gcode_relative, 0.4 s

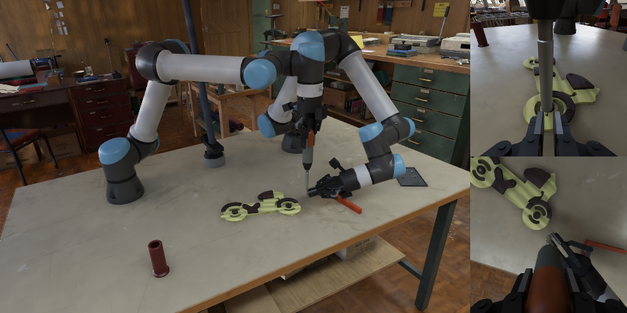R 513 146 1027, 1 -1 -100, -34 94 -1, 35. L 523 168 831, -47 -81 -34, -87 50 0, 10. Camera 1285 -443 1445, -83 35 -44, 42 90 -7

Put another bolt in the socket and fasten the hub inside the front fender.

T1 G91 G1 X-4.1 Y-7.1 Z-1.0 A0.0 B0.0 C0.0 S1.1
T2 G91 G1 X4.1 Y8.6 Z0.0 A0.0 B0.0 C0.0 S9.5
